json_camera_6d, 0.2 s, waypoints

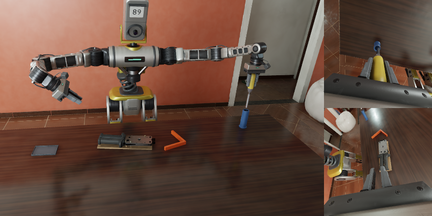R -393 -38 1289, 66 51 55, 15 63 -76, 16. L 513 -137 1568, -6 90 44, -97 4 -22, 31. Base. Camera 823, 5 -90 -44
{"right": {"position": [-0.393, -0.038, 1.289], "rotation": [0.732, -0.588, -0.344, 0.150, 0.631, -0.761], "gripper": 0.016}, "left": {"position": [0.513, -0.137, 1.568], "rotation": [0.215, 0.440, -0.872, -0.975, 0.043, -0.219], "gripper": 0.031}, "base": [0.000, 0.000, 0.000]}

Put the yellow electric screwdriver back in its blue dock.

{"right": {"position": [-0.393, -0.037, 1.289], "rotation": [0.733, -0.588, -0.343, 0.150, 0.631, -0.761], "gripper": 0.016}, "left": {"position": [0.512, -0.111, 1.585], "rotation": [0.210, 0.444, -0.871, -0.976, 0.041, -0.214], "gripper": 0.021}, "base": [0.000, 0.000, 0.000]}
